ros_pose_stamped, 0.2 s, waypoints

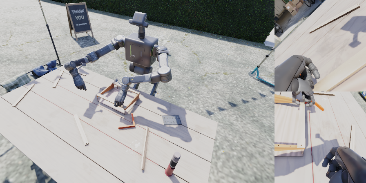R 560 -251 127, -29 -2 -96, 48 86 -16, 28, tips 17 17 107, 16 76 108, 6 44 74, -10 40 66, -21 39 60. L 528 98 72, 0 3 -100, -100 2 0, 17, tips 17 -24 107, 18 -67 108, 6 -44 70, -10 -41 63, -22 -39 57. Base. Camera 1210 611 948, -68 -35 -65, -50 87 5
right_pose: {position: {x: 0.5598, y: -0.2510, z: 0.1275}, orientation: {x: -0.257, y: -0.955, z: 0.050, w: 0.136}}
right_gripper: {position: 0.0278}
right_thumb: {thumb_x: 0.0166, thumb_y: 0.0169, thumb_z: 0.1066}
right_index: {index_x: 0.0165, index_y: 0.0759, index_z: 0.1076}
right_middle: {middle_x: 0.0064, middle_y: 0.0436, middle_z: 0.0740}
right_ring: {ring_x: -0.0099, ring_y: 0.0404, ring_z: 0.0661}
right_little: {little_x: -0.0210, little_y: 0.0390, little_z: 0.0596}
left_pose: {position: {x: 0.5284, y: 0.0978, z: 0.0724}, orientation: {x: -0.700, y: 0.714, z: 0.011, w: 0.013}}
left_gripper: {position: 0.0166}
left_thumb: {thumb_x: 0.0172, thumb_y: -0.0238, thumb_z: 0.1071}
left_index: {index_x: 0.0177, index_y: -0.0672, index_z: 0.1082}
left_middle: {middle_x: 0.0062, middle_y: -0.0436, middle_z: 0.0702}
left_ring: {ring_x: -0.0097, ring_y: -0.0406, ring_z: 0.0629}
left_little: {little_x: -0.0216, little_y: -0.0395, little_z: 0.0567}
base: {forward: 0.0000, left: 0.0000, turn_left: 0.000}

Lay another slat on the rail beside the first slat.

right_pose: {position: {x: 0.5597, y: -0.2511, z: 0.1275}, orientation: {x: -0.257, y: -0.956, z: 0.050, w: 0.136}}
right_gripper: {position: 0.0276}
right_index: {index_x: 0.0165, index_y: 0.0760, index_z: 0.1075}
right_middle: {middle_x: 0.0064, middle_y: 0.0435, middle_z: 0.0736}
right_ring: {ring_x: -0.0099, ring_y: 0.0405, ring_z: 0.0661}
right_little: {little_x: -0.0213, little_y: 0.0394, little_z: 0.0592}
left_pose: {position: {x: 0.5301, y: 0.1023, z: 0.0734}, orientation: {x: -0.700, y: 0.714, z: 0.011, w: 0.013}}
left_gripper: {position: 0.0163}
left_thumb: {thumb_x: 0.0172, thumb_y: -0.0248, thumb_z: 0.1060}
left_index: {index_x: 0.0177, index_y: -0.0682, index_z: 0.1082}
left_middle: {middle_x: 0.0062, middle_y: -0.0436, middle_z: 0.0732}
left_ring: {ring_x: -0.0097, ring_y: -0.0406, ring_z: 0.0649}
left_little: {little_x: -0.0216, little_y: -0.0395, little_z: 0.0587}
